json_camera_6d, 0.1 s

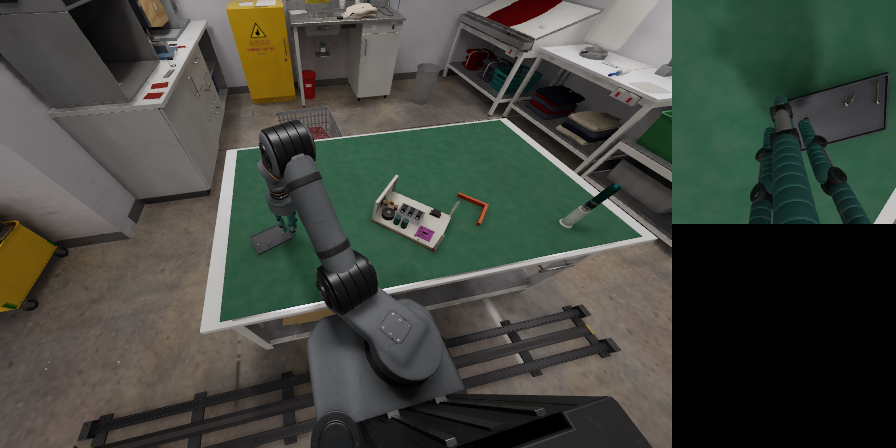R -178 21 882, 1 61 79, -51 68 -52, 34. Base. Camera 772, 0 -60 -80
{"arm": {"position": [-0.178, 0.021, 0.882], "rotation": [0.859, 0.400, -0.319, -0.512, 0.681, -0.524], "gripper": 0.034}, "base": [0.000, 0.000, 0.000]}

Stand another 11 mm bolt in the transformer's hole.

{"arm": {"position": [-0.210, 0.027, 0.893], "rotation": [0.860, 0.407, -0.309, -0.511, 0.682, -0.523], "gripper": 0.034}, "base": [0.000, 0.000, 0.000]}
